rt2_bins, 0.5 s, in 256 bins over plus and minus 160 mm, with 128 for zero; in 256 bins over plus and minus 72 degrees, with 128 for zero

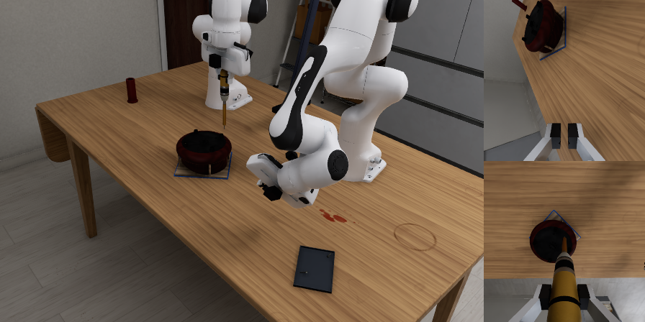R 373 46 325, 3 1 -100, 0 100 1, 29. L 495 373 136, 5 -78 -62, -52 51 -69, 8. Camera 1236 1090 859, -57 -63 -53, -75 66 3

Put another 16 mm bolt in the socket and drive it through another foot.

0 121 112 105 128 128 128 254 156 187 121 176 93 70 226
